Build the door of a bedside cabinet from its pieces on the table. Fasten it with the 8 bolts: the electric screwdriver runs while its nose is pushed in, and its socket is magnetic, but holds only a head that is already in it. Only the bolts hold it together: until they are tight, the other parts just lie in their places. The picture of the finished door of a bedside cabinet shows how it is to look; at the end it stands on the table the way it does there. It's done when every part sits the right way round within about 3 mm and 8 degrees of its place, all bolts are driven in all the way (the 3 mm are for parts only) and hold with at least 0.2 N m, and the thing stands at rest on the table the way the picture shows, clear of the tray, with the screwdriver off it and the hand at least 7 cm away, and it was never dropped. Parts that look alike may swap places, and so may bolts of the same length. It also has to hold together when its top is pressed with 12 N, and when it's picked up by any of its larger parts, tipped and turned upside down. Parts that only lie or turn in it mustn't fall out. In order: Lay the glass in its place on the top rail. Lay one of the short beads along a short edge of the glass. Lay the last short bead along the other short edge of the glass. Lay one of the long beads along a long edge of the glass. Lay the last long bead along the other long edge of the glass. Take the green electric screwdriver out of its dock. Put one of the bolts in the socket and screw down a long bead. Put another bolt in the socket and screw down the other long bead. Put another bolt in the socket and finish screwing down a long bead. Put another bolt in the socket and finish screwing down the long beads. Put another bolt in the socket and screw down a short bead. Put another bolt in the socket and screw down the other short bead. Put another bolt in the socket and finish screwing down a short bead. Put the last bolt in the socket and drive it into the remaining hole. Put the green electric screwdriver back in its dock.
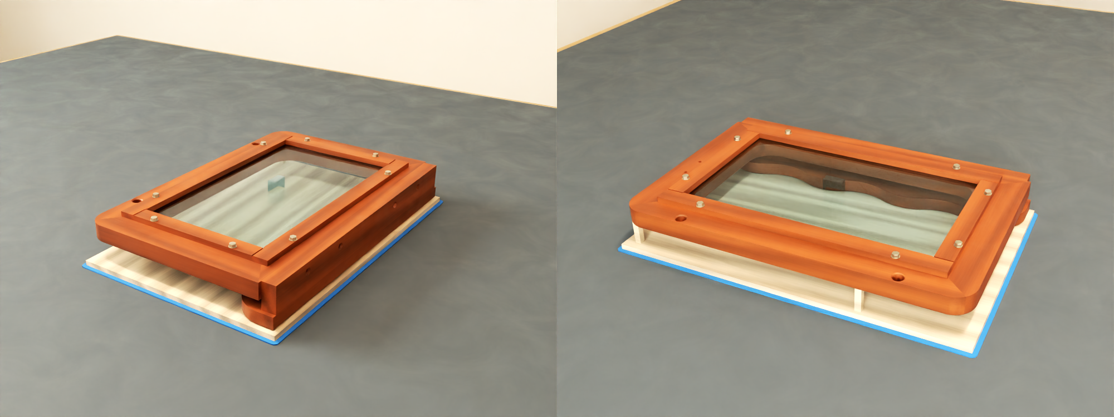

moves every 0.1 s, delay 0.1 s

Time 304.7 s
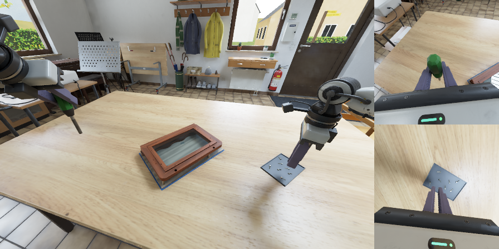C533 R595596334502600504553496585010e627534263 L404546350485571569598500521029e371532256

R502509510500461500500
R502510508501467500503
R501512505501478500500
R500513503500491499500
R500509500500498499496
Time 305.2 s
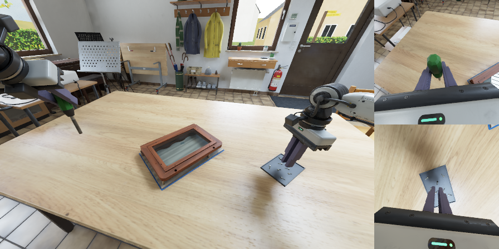C533 R593602338499600505496495600013e625536266 L404546350485571569598500521029e371532256

R500503500
hold
hold
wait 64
R500501500500499500500
R498502500500498500500
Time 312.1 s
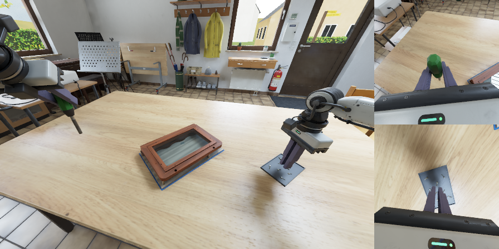C533 R593603338500600505496495600009e625536266 L404546350485571569598500521029e371532256

R497504499500498500500
R497505499500497500500
R498505500500497500500
R498505500
R499505500
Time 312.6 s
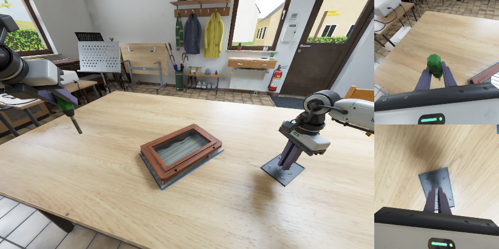C533 R592606338499600505491495599009e625537266 L404546350485571569598500521029e371532256

R500505500
R500505500
R500505500
R501504500
R501503500
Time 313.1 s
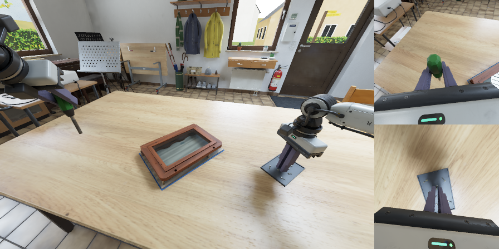C533 R591608338499600505491495599009e625538266 L404546350485571569598500521029e371532256

R500503499
R500503499
R500503500
R500504500
R500500500
hold
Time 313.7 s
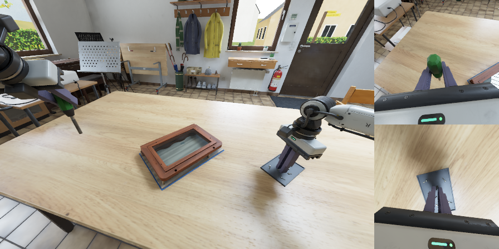C533 R592609338499600505491495599009e625538266 L404546350485571569598500521029e371532256

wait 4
R500500500500500500497
hold
hold
R500500500500500500505
hold
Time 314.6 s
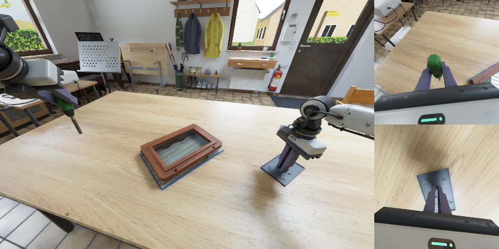C533 R592609338499600505491495599002e625538266 L404546350485571569598500521029e371532256

R500500500500500500497
hold
hold
R500500500500500500505
hold
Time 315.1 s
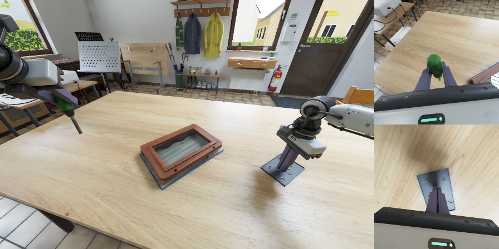C533 R592609338499600505491495599002e625538266 L404546350485571569598500521029e371532256

hold
hold
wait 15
R500497499 L504498499500501500500
R500491499 L512497499500502500500
R499484499500500501500 L524495499499504500500
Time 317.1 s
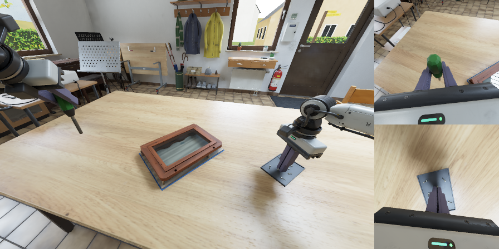C533 R591607338500600505491495599002e625538266 L406546349486571569598500520029e372532257

R498478500501501503500 L539493498498508500500
R493475500502502506500 L549492497498510500500
R485476499503504512500 L553492497498510500500
R475477500505507520500 L554493497498511500500e518487522
R465476500507511529500 L554494497499511500500
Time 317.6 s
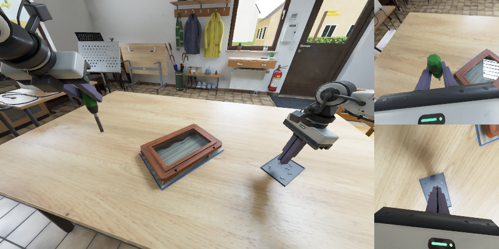C533 R585594337481598511499489599002e628536261 L432542348498574568600500502029e380527268

R457476499508512536500 L554494496499511500500
R453477499507512541500 L554495496499512499500
R453480499506512544500 L554496496499511499500e523490519
R453483498504511545500 L553497496499511500500
R456488497503508543500 L554497497500511500500
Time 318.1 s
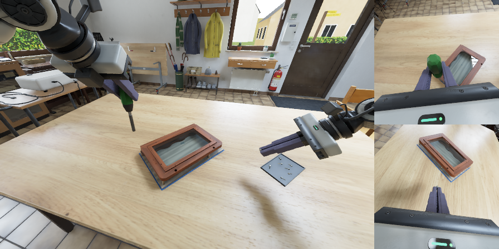C533 R563581337424557532532490594002e636544243 L462540346513575565598500481029e393521280

R461495498502506539500 L554498497500511499500
R466500502500505531500e498514505 L554498497500511499500e528493516
R468502507500503518500 L555498497501512499500
R471502508500501507500 L554499496501512499500
R478502507 L553500496501511499500
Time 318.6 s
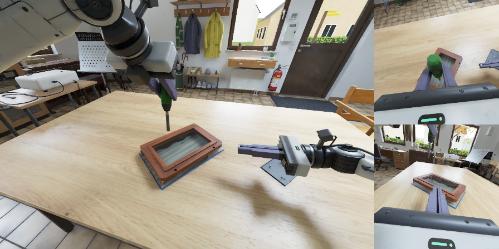C533 R545581338409517538540506592002e634552246 L492539345527575560592499460029e410518289

R486500505 L553500496501511499500e531496512
L554500496501511499500
L554501495502511499500
L554503495502511499500
L552503496502511499500
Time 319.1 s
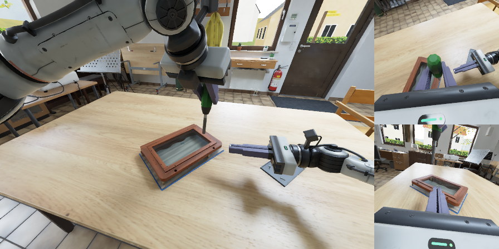C533 R542582340409517538540506592002e633553249 L523541343540573555581499442029e430518295

L550503496503511498500e531502503
L541505497503509498500
L525507498502505499500
R499499500 L511507500
L503504500500501499500
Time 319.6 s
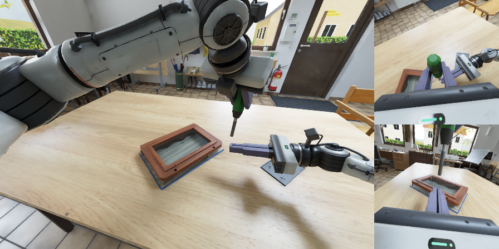C533 R542581340409517538540506592002e633552249 L541544342548571552573500432029e441520297

hold
hold
hold
hold
L499499500
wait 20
L499501499
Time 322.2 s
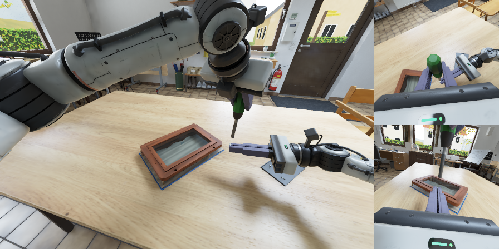C533 R542581340409517538540506592002e633552249 L541544342549571551572500431029e441520297

L498506498
L497510498
L498511499
L500510499
L500507499
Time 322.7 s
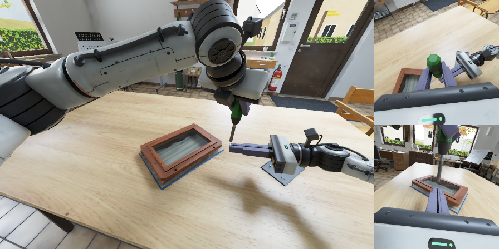C533 R542581340409517538540506592002e633552249 L540550341549571551572500431029e439523298

L500504500
L500503500
L500504499
L500505499
L499505500
